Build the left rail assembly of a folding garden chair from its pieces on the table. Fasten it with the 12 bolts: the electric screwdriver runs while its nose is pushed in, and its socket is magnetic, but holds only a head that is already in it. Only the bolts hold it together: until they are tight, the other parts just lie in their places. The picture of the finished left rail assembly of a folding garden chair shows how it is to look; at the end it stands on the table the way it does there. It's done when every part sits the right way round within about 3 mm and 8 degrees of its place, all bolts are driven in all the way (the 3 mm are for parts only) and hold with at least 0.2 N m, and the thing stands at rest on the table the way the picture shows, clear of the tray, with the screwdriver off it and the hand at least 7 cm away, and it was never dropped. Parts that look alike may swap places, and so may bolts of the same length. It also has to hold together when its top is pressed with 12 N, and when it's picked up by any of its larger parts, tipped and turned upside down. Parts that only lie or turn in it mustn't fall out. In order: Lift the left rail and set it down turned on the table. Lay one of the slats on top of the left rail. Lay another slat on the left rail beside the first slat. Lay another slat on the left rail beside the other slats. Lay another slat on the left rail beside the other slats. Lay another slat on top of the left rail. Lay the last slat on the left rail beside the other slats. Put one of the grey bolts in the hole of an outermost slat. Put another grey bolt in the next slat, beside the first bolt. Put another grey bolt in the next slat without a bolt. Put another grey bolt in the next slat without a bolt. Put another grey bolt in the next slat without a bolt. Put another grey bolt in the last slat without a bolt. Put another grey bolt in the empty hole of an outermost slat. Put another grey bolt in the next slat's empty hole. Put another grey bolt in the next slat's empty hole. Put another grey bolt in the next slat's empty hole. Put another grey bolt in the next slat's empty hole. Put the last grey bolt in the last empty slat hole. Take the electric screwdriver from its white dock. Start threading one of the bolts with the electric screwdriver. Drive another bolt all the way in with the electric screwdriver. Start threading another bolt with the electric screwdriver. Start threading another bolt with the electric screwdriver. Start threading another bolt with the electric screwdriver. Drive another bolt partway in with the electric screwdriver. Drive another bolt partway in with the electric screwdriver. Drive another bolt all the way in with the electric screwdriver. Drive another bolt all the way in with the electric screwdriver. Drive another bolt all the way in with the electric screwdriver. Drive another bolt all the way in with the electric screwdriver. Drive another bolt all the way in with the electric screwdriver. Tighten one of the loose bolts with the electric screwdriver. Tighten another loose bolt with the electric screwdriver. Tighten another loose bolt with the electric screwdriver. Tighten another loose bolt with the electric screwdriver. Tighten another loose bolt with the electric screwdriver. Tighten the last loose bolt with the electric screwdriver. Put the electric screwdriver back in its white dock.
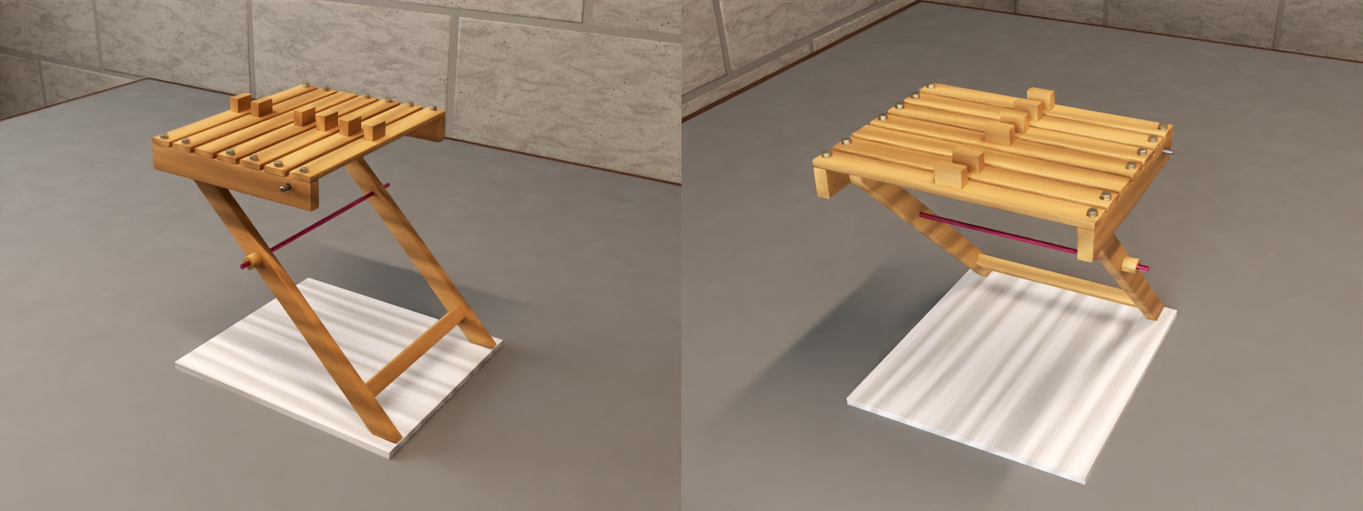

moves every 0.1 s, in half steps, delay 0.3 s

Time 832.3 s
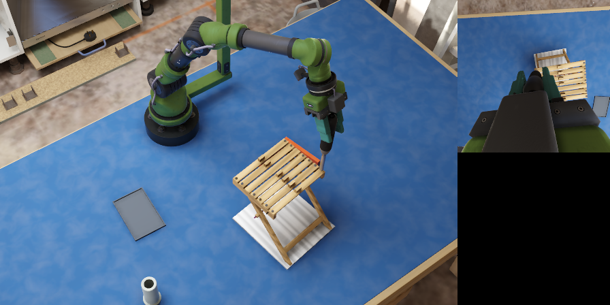C554 R566808484526592471427499432033e488779539

R498502501
R500504500
R500504500
R500504500
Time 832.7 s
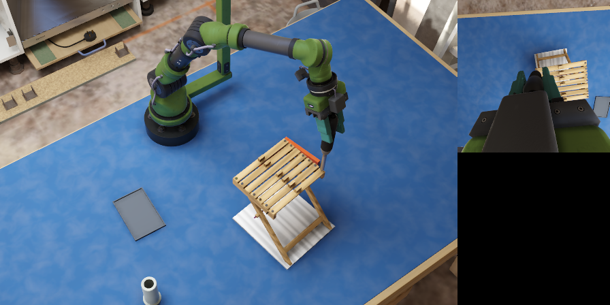C554 R567809484526592471427499432033e488779539

R500506500
R500506500
R500506500
R500508500
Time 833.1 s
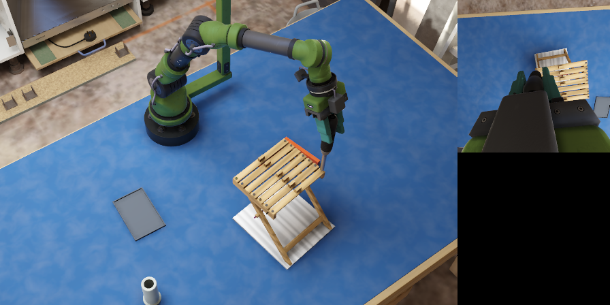C554 R567810484526592471427499432033e487779539

R500508500
R500508500
hold
hold
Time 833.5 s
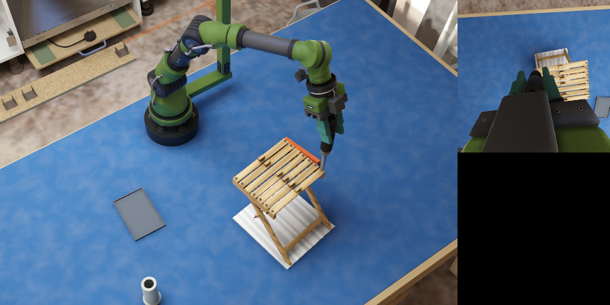C554 R566810484526592471427499432033e487779539

R502508499
hold
R500508500
R500508500
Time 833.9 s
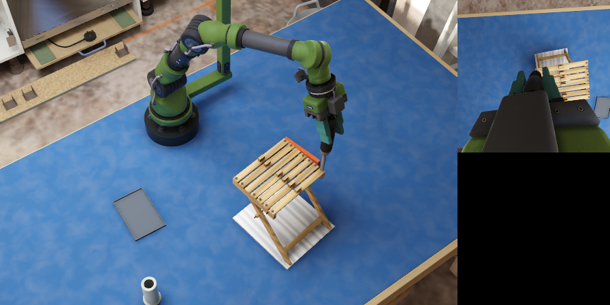C554 R566810484526592471427499432033e487779539

R500510500
hold
hold
hold
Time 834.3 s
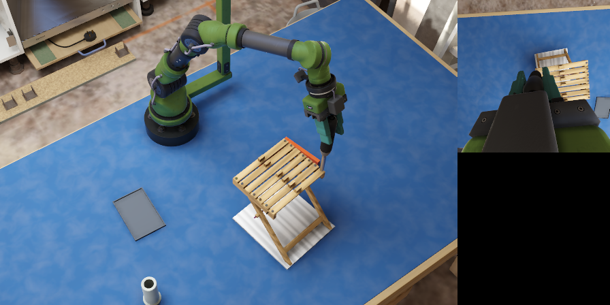C554 R566811484526592471427499432033e487779539

R500510500
hold
hold
R500510500
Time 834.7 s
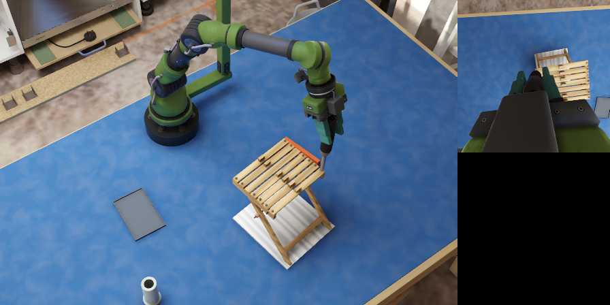C554 R566811484526592471427499432033e487778539

hold
hold
hold
hold
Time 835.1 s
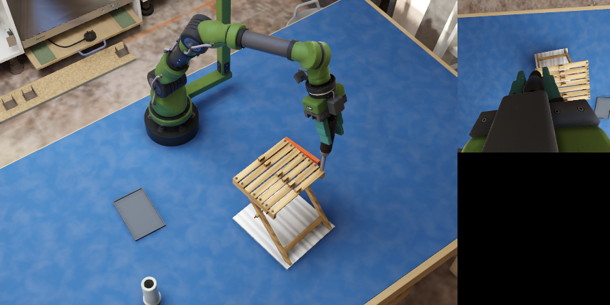C554 R566811484527592471427499432033e486778539

hold
hold
hold
hold
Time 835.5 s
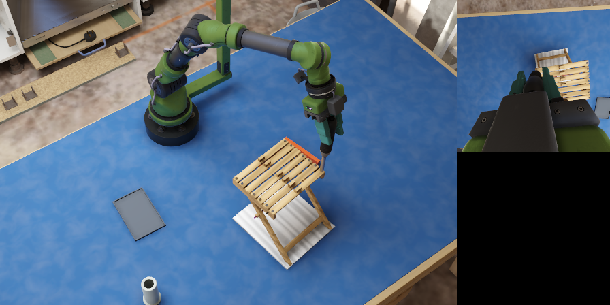C554 R566811485527592470427499432033e486778539

hold
hold
R502508499
hold
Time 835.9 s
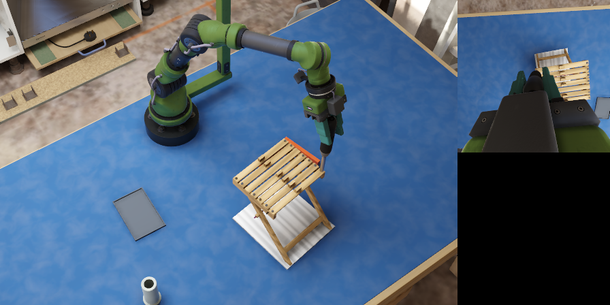C554 R566811485527592470427499432033e486778539

hold
hold
hold
hold
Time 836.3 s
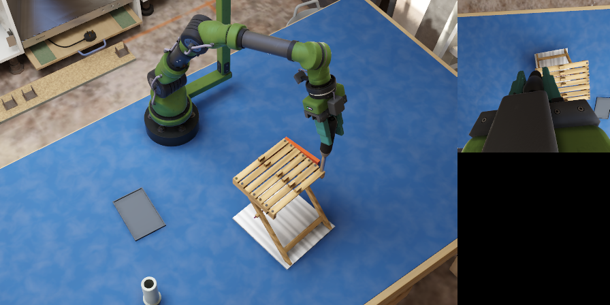C554 R567811484526592471427499432033e487779539

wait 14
R500508500
hold
hold
hold
hold
hold
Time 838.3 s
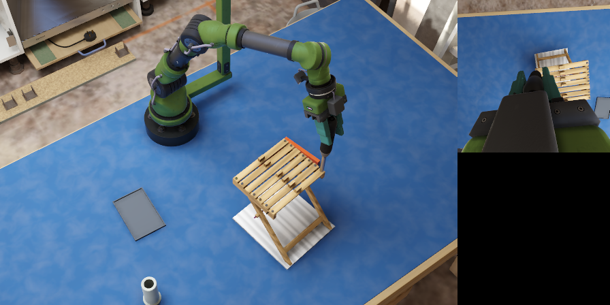C554 R566811484526592471427499432033e487778539

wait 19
R500506500
R500500500
R496496495504500498500
R487498486511500491500
R474500476516500482500
R465504469522500475500e453492481
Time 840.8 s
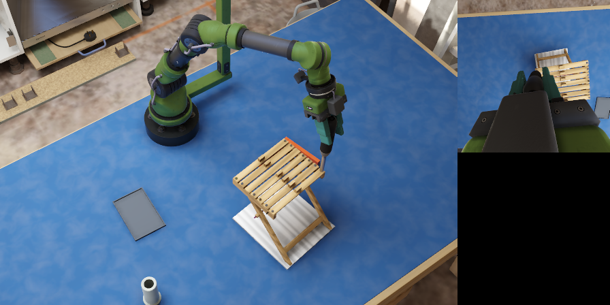C554 R566811484526592471427499432033e487778539

R462506464526500474500
R462510464526502474500
R464514468524502474500
R468516472521500478500
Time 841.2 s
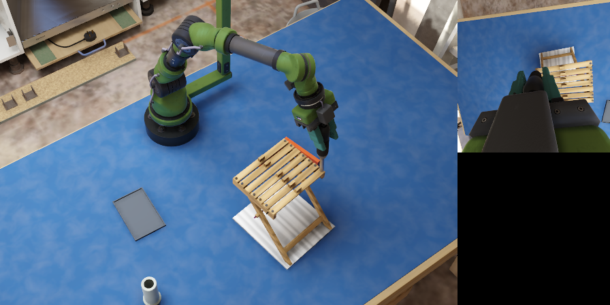C554 R562811480538591482428517433033e480777537

R473512477516500482500
R484506487510500489500
R493500494505500496500
R497492499
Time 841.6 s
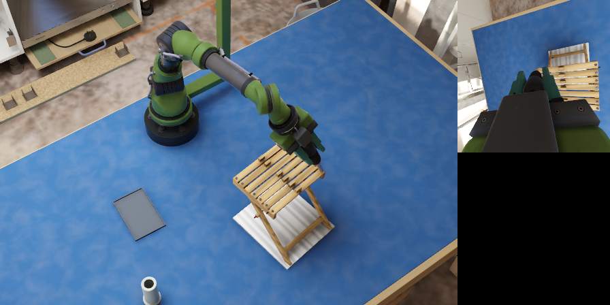C554 R554814473555583498433542439033e472778532

R497482499
R498466501497500503500
R494454501492500508500
R484456494490500511500
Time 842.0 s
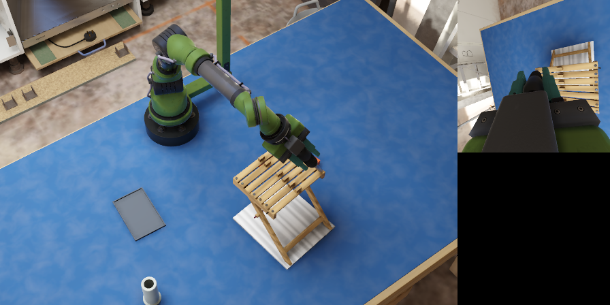C554 R552815471559581502436548441033e470778530

R474464485488500512500
R465474480487500515500
R459482476484500518500
R458488475482500519500
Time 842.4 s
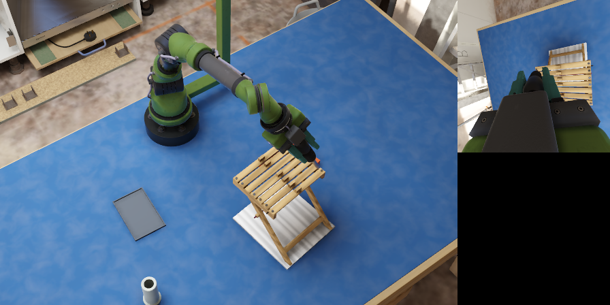C554 R550807470555584498433542438033e472778531

R457492475482500519500
R457496477484500518500
R462502477484500518500
R468508481486500517500
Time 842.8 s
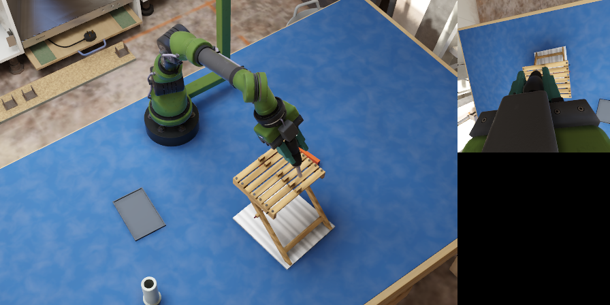C554 R542803466544589487429526434033e473778531

R475512487487500515500
R483512492490500511500
R490512498492500508500
R496510502
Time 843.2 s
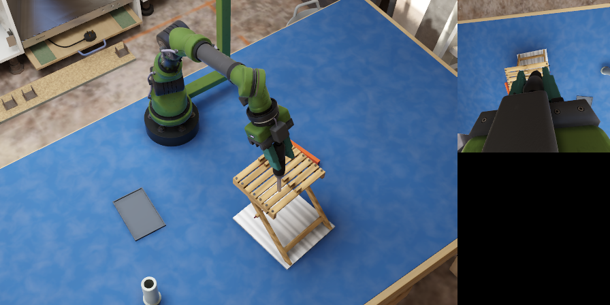C554 R534803461532592477427508432033e472777533

R498506501499500503500
R500504500
hold
R500502500
